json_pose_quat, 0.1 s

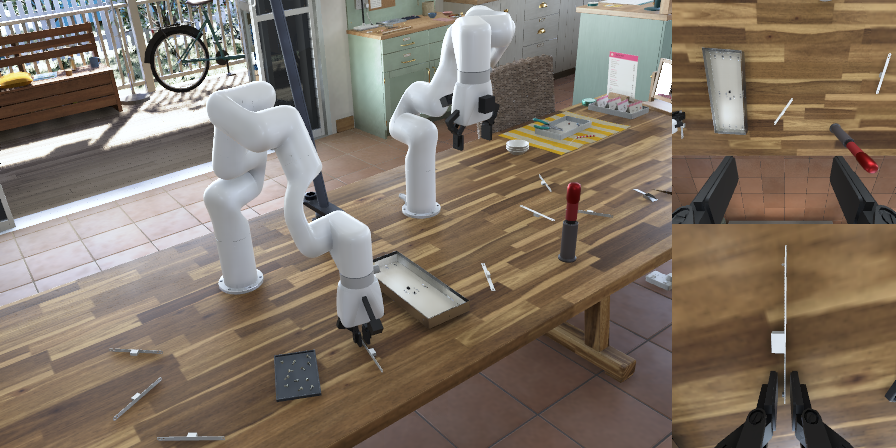R 497 -225 26, 0 0 -100, -23 -97 0, 13. L 416 203 370, 0 0 -100, 0 100 0, 89. Camera 1476 -857 920, -76 46 -46, 55 83 -8
{"right": {"position": [0.497, -0.225, 0.026], "rotation": [0.001, -0.993, 0.114, -0.001], "gripper": 0.013}, "left": {"position": [0.416, 0.203, 0.370], "rotation": [0.000, 0.001, -1.000, 0.000], "gripper": 0.089}}

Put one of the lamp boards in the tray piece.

{"right": {"rotation": [0.001, -0.993, 0.115, -0.001], "gripper": 0.000}}
